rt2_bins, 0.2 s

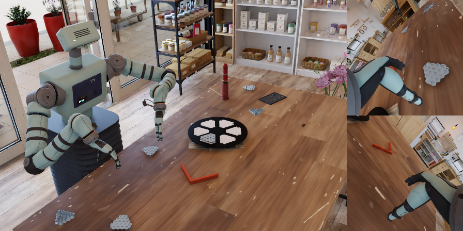R 503 -258 148, 0 0 -100, 99 17 0, 81, tips 13 -11 103, 18 89 104, 3 90 106. L 486 96 94, 1 -1 -100, -62 78 -1, 81, tips 12 11 103, 18 -89 104, 3 -90 105. Base. Camera 1478 -1024 1007, -55 69 -48, 80 59 -7

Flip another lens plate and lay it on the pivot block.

0 128 128 128 128 128 128 1 128 128 128 128 128 128 128 128 128 116 110 116 128 128 128 0 128 128 128 128 128 128 128 128 128 128 128 128
